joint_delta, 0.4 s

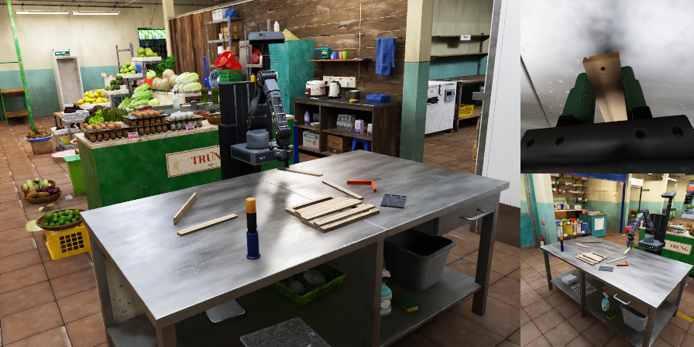R joints 11 29 120 -1 31 -29, 440 -77 818, 0 -1 -100, -32 95 -1, 33. Torso joints 455. Base. Camera 2202 -1341 1415, -81 51 -28, 54 84 -4

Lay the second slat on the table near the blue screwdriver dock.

R375392563506547498468 B500500500
